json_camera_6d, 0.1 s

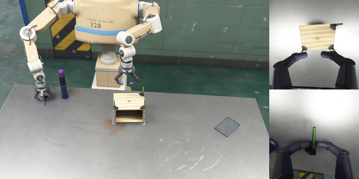R -604 73 2017, -4 71 71, -99 9 -15, 16, tips 0 -17 130, 0 15 130. L -48 -28 1739, -4 74 67, 100 1 5, 33, tips 0 25 130, 0 -25 130. Base. Camera 1416, 3 -75 -66
{"right": {"position": [-0.604, 0.073, 2.017], "rotation": [0.168, 0.702, -0.692, -0.985, 0.091, -0.147], "gripper": 0.016, "thumb": [0.000, -0.017, 0.130], "index": [0.000, 0.015, 0.130]}, "left": {"position": [-0.048, -0.028, 1.739], "rotation": [-0.034, -0.673, 0.739, 0.999, 0.007, 0.053], "gripper": 0.033, "thumb": [0.000, 0.025, 0.130], "index": [0.000, -0.025, 0.130]}, "base": [0.000, 0.000, 0.000]}

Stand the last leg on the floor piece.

{"right": {"position": [-0.604, 0.073, 2.017], "rotation": [0.168, 0.702, -0.692, -0.985, 0.090, -0.147], "gripper": 0.019, "thumb": [0.000, -0.019, 0.130], "index": [0.000, 0.017, 0.130]}, "left": {"position": [-0.048, -0.027, 1.739], "rotation": [-0.035, -0.672, 0.739, 0.999, 0.008, 0.054], "gripper": 0.034, "thumb": [0.000, 0.025, 0.130], "index": [0.000, -0.024, 0.130]}, "base": [0.000, 0.000, 0.000]}
